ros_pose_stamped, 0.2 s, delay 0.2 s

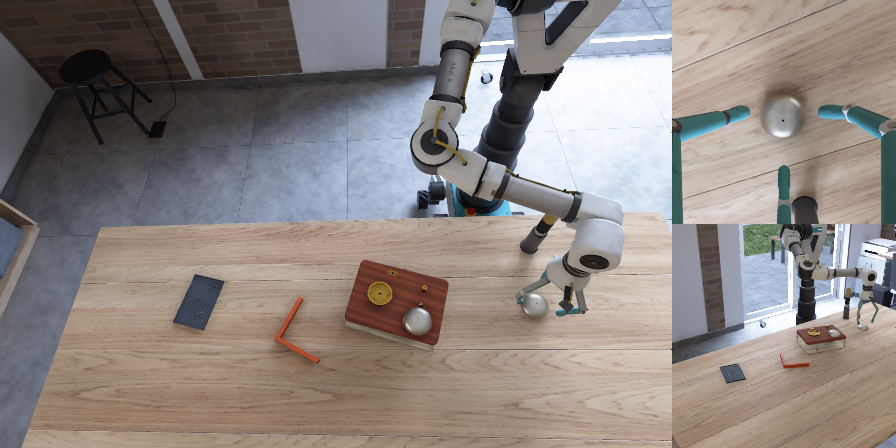R 596 -34 812, 0 0 -100, -76 -65 0, 90, tips 0 -51 199, 44 26 199, -45 26 199. Base. Camera 936 -462 1808, -49 -9 -86, -2 100 -9
pose: {position: {x: 0.5961, y: -0.0338, z: 0.8120}, orientation: {x: -0.907, y: 0.421, z: 0.000, w: 0.001}}
gripper: {position: 0.0900}
thumb: {thumb_x: 0.0000, thumb_y: -0.0513, thumb_z: 0.1989}
index: {index_x: 0.0445, index_y: 0.0257, index_z: 0.1993}
middle: {middle_x: -0.0446, middle_y: 0.0259, middle_z: 0.1992}
base: {forward: 0.0000, left: 0.0000, turn_left: 0.000}

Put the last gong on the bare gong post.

pose: {position: {x: 0.6002, y: -0.0333, z: 0.7834}, orientation: {x: -0.907, y: 0.421, z: 0.000, w: 0.001}}
gripper: {position: 0.0794}
thumb: {thumb_x: 0.0000, thumb_y: -0.0459, thumb_z: 0.1989}
index: {index_x: 0.0393, index_y: 0.0223, index_z: 0.1993}
middle: {middle_x: -0.0395, middle_y: 0.0225, middle_z: 0.1992}
base: {forward: 0.0000, left: 0.0001, turn_left: 0.000}
